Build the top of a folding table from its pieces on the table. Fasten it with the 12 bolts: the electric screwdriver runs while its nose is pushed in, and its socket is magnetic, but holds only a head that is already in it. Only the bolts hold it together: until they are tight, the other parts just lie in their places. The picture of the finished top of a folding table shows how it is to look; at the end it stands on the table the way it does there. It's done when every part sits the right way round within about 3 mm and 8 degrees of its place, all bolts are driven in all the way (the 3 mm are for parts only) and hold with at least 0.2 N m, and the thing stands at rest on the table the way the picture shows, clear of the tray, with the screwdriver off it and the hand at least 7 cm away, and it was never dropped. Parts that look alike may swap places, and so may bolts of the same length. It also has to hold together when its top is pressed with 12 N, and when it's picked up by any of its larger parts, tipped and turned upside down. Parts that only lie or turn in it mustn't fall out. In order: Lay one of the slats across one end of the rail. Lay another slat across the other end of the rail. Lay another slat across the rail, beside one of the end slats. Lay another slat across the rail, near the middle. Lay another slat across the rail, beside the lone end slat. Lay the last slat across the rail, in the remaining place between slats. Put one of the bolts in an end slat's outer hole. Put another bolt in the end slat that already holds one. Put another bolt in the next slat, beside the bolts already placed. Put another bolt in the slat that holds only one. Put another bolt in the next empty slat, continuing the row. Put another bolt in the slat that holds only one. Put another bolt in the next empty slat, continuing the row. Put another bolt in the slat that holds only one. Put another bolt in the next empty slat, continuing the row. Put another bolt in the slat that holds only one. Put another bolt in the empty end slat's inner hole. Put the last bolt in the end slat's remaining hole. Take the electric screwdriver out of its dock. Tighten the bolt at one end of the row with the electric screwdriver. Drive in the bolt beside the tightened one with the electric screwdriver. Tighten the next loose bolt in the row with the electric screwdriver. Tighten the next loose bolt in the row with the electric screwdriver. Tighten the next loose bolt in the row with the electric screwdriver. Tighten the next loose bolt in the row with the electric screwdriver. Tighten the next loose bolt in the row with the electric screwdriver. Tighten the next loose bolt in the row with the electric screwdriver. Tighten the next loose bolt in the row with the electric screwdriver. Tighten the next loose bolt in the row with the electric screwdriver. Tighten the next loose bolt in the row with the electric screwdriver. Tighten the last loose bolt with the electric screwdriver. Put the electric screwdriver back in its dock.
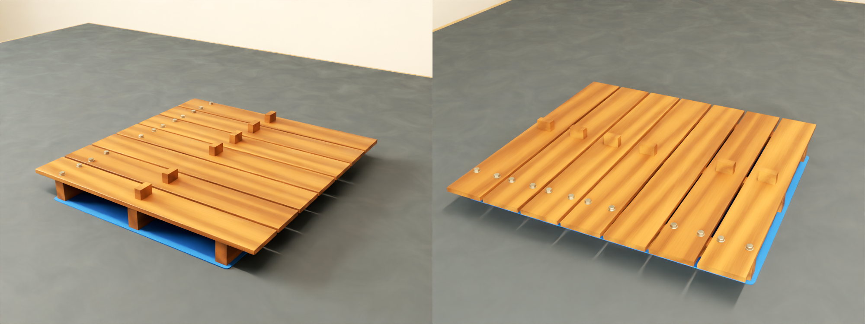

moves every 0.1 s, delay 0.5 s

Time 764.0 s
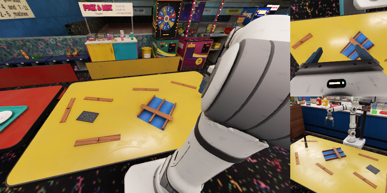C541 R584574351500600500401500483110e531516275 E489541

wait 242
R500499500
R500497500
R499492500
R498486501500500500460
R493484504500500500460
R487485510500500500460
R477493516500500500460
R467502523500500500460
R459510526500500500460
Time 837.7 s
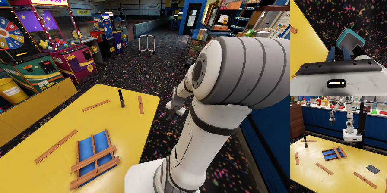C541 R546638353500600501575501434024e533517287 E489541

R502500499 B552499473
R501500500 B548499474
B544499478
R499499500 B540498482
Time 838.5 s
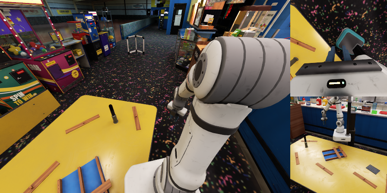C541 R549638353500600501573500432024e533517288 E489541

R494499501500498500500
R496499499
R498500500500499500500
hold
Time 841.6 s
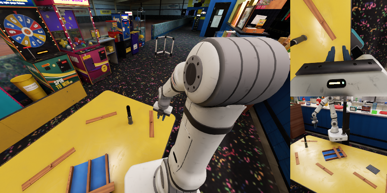C541 R526638355500600501587500451024e528517288 E489541

R527500498500509500500
R523500497501507500500
R513500498500505500500
R506499499
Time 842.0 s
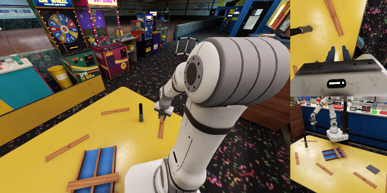C541 R531638355500600501584500446024e529517288 E489541

R504500500
R502500500
hold
hold
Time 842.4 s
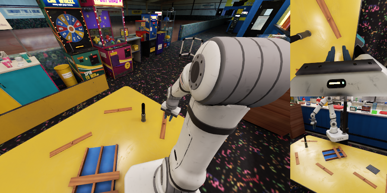C541 R541638354500600501578501437024e532517287 E489541

hold
B500500500
hold
hold
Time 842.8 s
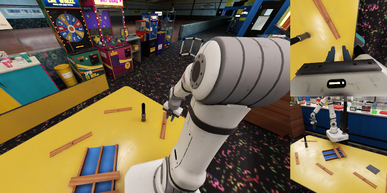C541 R542638354500600500577500436024e532517287 E489541

hold
E504502
E524510
E555523
E587536
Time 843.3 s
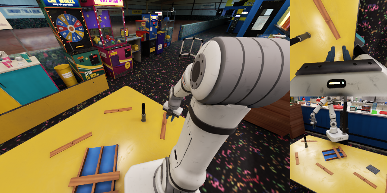C541 R542638354500600500577500436024e532517287 E489541

E607544
E606544
E585535
hold
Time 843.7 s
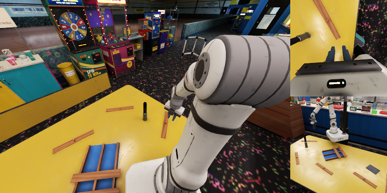C542 R552637350500600500572500430024e536516285 E493543

hold
hold
hold
hold
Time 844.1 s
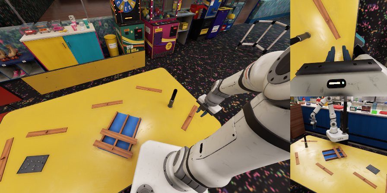C553 R596634321500600500537500407024e555513268 E518553

hold
hold
hold
hold
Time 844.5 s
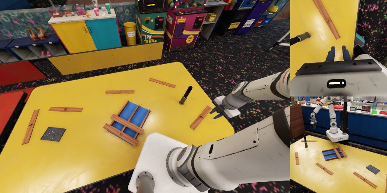C555 R603634313500600500529500404024e557513263 E522555

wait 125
R500499500
R500497500
R500492500
R500487500500501500500
R501487502500504500500
R503492504500507500500
R507505509500513500500
R511518513500519500500
R514528516500523500500
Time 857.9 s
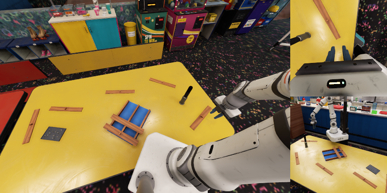C555 R603632313500600500529500404024e556513261 E522555

R514533517500525500500
R514535517500526500500
R514537516500526500500
R514537516500525500500
